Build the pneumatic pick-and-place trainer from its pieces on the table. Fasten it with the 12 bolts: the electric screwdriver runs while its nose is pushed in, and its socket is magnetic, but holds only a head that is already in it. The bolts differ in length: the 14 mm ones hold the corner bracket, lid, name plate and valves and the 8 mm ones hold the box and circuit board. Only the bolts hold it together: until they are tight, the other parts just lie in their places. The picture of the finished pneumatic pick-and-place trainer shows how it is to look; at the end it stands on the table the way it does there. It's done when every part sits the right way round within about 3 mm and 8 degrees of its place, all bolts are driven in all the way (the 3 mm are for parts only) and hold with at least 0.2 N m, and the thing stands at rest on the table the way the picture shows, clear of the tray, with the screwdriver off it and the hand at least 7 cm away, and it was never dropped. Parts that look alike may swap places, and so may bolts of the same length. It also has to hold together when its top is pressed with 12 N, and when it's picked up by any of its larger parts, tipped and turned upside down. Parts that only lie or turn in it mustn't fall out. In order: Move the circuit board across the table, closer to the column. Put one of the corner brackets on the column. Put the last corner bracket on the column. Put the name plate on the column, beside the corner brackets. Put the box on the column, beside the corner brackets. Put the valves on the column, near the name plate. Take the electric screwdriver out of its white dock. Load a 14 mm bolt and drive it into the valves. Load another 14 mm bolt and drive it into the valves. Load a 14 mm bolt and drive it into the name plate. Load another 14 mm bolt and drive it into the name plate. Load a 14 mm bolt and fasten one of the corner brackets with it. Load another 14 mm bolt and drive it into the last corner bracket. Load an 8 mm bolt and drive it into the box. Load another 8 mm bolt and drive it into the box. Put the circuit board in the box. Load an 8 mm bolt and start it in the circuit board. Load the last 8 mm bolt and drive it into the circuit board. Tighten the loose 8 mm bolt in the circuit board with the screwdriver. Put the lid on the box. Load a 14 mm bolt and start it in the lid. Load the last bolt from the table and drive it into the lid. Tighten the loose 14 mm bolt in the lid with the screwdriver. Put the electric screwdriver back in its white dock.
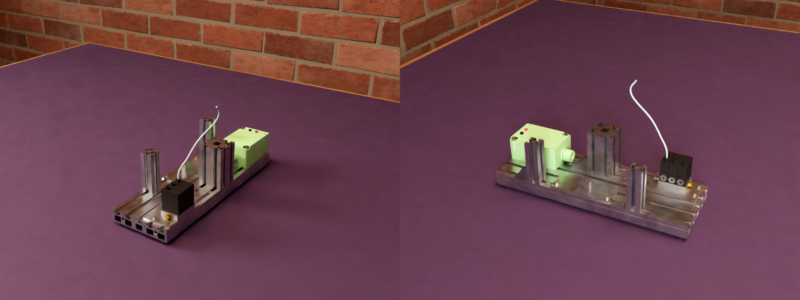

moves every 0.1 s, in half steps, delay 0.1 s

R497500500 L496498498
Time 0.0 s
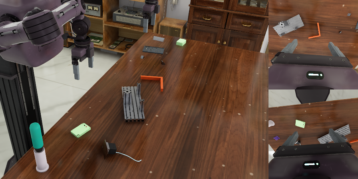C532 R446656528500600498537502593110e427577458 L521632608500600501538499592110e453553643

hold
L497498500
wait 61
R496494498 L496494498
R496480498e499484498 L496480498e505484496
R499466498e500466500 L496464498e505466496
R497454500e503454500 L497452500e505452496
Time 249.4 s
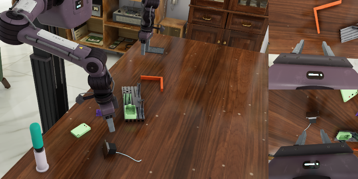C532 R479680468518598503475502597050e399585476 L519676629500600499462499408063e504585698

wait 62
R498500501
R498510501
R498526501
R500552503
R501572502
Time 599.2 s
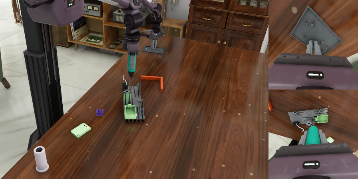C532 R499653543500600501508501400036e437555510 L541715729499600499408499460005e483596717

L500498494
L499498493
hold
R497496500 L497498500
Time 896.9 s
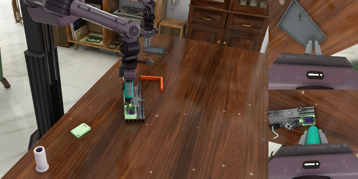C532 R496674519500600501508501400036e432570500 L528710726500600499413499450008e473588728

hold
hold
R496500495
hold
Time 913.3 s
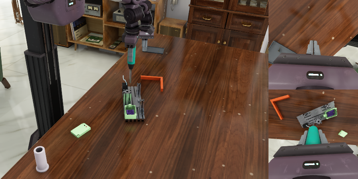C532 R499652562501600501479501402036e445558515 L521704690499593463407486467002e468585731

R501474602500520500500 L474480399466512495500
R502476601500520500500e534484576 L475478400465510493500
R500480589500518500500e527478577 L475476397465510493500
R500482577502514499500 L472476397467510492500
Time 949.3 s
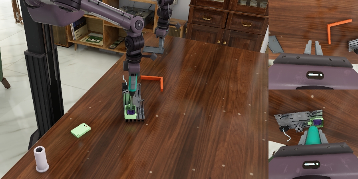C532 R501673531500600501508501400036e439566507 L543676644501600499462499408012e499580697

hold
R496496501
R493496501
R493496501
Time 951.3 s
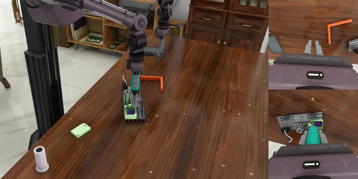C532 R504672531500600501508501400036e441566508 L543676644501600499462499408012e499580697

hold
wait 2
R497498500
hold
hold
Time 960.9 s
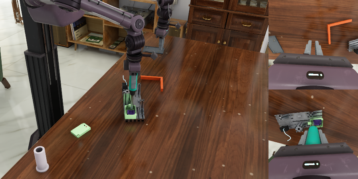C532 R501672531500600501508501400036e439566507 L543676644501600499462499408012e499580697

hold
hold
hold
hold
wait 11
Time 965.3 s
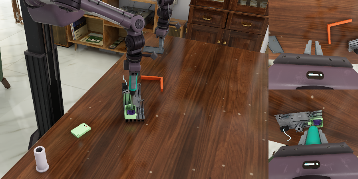C532 R501672531500600501508501400036e439566507 L543676644501600499462499408012e499580697

hold
hold
hold
hold
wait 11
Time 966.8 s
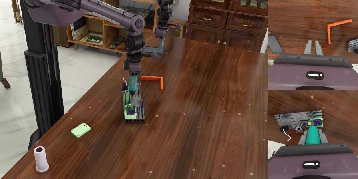C532 R501672531500600501508501400036e439566507 L543676644501600499462499408012e499580697

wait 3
R496498501
R496500501
R496500501
R497500500
R497500500
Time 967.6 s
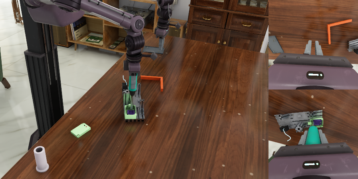C532 R501673531500600501508501400036e439566507 L543676644501600499462499408012e499580697

R497500500
hold
hold
hold
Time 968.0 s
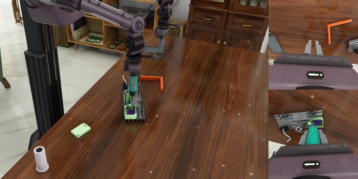C532 R501673531500600501508501400036e439567507 L543676644501600499462499408012e499580697

hold
hold
hold
hold
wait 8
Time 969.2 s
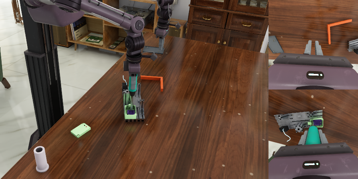C532 R501673531500600501508501400036e439567507 L543676644501600499462499408012e499580697

hold
hold
hold
hold
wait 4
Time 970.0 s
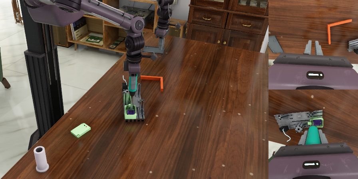C532 R501673531500600501508501400036e439567507 L543676644501600499462499408012e499580697

hold
hold
hold
hold
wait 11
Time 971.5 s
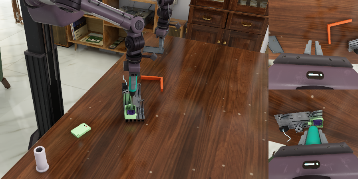C532 R501673531500600501508501400036e439567507 L543676644501600499462499408012e499580697

hold
hold
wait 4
R496496501
hold
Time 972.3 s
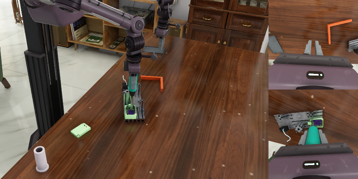C532 R501673531500600501508501400036e439567507 L543676644501600499462499408012e499580697

R494494500
R493494501
hold
R496496501
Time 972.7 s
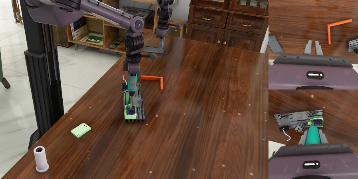C532 R500673531500600501508501400036e439566506 L543676644501600499462499408012e499580697

R494498500
R493498501
hold
hold
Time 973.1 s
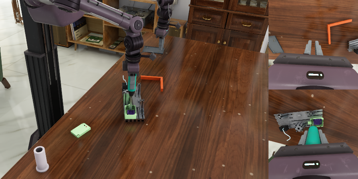C532 R500673531500600501508501400036e439566506 L543676644501600499462499408012e499580697

hold
hold
hold
hold
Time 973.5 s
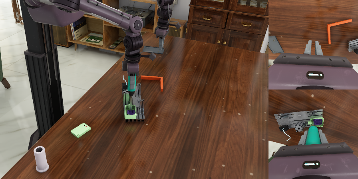C532 R500673531500600501508501400036e438566506 L543676644501600499462499408012e499580697

hold
hold
hold
hold
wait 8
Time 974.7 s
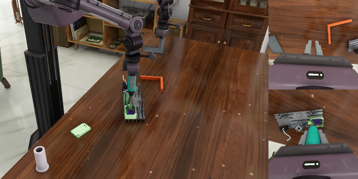C532 R500673531500600501508501400036e438566506 L543676644501600499462499408012e499580697

hold
hold
hold
hold
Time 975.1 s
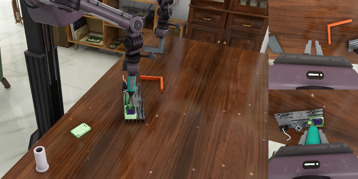C532 R500673531500600501508501400036e439566506 L543676644501600499462499408012e499580697

hold
hold
hold
hold
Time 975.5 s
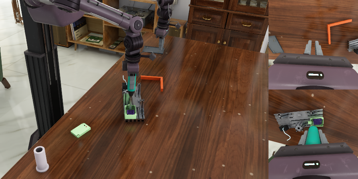C532 R500673531500600501508501400036e439566506 L543676644501600499462499408012e499580697

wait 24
R494496500
hold
hold
R496496501
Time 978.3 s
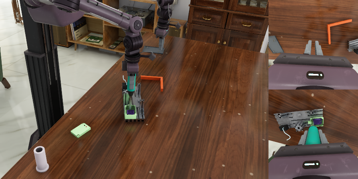C532 R499673531500600501508501400036e438566506 L543676644501600499462499408012e499580697

hold
R497496500
hold
hold
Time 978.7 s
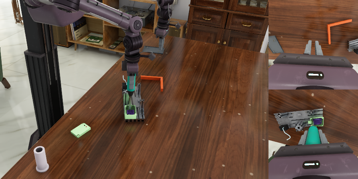C532 R499673531500600501508501400036e438566506 L543676644501600499462499408012e499580697

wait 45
R500496500
R500494500
R498490501
R498486501
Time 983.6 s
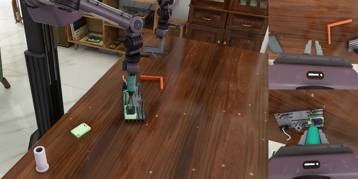C532 R500673531500600501508501400036e439566506 L543676644501600499462499408012e499580697

R497484500
R497484500
R503486500
R506492500
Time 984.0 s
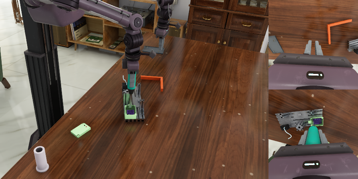C532 R500670531500600501508501400036e438565506 L543676644501600499462499408012e499580697

R508496501
R511496501
R511496501
R510498502
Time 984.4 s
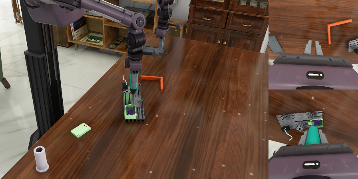C532 R503670531500600501508501400036e440565507 L543676644501600499462499408012e499580697

R506502500
R500502500
hold
R496498498
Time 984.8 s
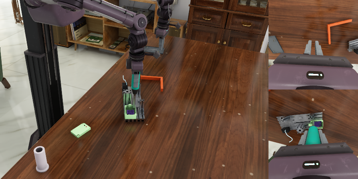C532 R504671531500600501508501400036e441566508 L543676644501600499462499408012e499580697

R496498498
hold
hold
hold
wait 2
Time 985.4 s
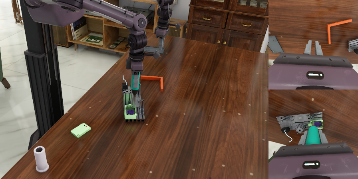C532 R504671531500600501508501400036e441566508 L543676644501600499462499408012e499580697

hold
hold
hold
hold
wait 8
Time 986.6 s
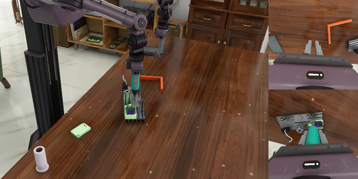C532 R504671531500600501508501400036e441566508 L543676644501600499462499408012e499580697

hold
hold
hold
hold
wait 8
